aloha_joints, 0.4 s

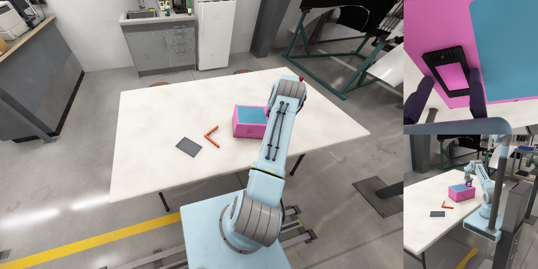R joints 37 63 -3 60 -15 67 -40, 582 -420 907, 0 0 -100, 33 94 0, 57. Torso joints 584. Base. Camera 14 166 1566, 61 -16 -78, -25 -97 0
[0.653, 1.102, -0.055, 1.050, -0.262, 1.170, -0.691, 0.79, 0.584, 0.000, 0.000, 0.000]

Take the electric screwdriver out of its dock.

[0.649, 1.072, -0.058, 1.050, -0.273, 1.207, -0.702, 0.79, 0.584, 0.000, 0.000, 0.000]
